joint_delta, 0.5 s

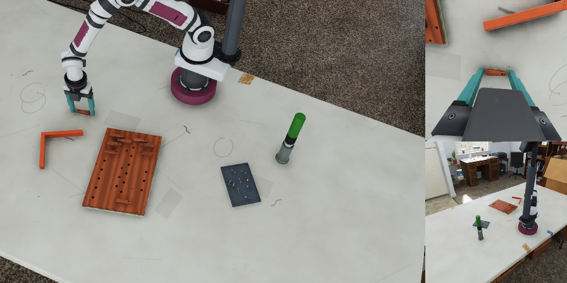R joints 47 46 102 -9 37 -70, 283 -297 12, 0 0 -100, 23 -97 0, 58. Camera 1062 356 1255, -56 -13 -82, -37 92 11

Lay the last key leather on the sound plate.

R500493501498506498478
